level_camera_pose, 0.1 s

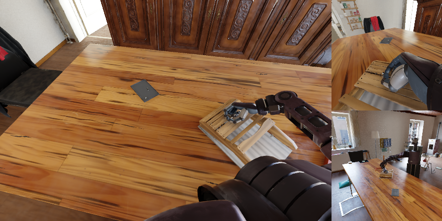R 252 502 324, -58 69 -43, -60 0 80, 0, tips 15 34 90, 16 44 91, 6 37 57, -8 35 51, -18 34 45. Base. Head -24 53. Camera 576, 0 80 60, 100 0 0
R563626331442569457440500580000t500500500i500500500m500500500r500500500l500500500 B500500500 E500500

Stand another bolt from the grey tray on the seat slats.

R563626331442569457441501581000t500502499i500499499m500500499
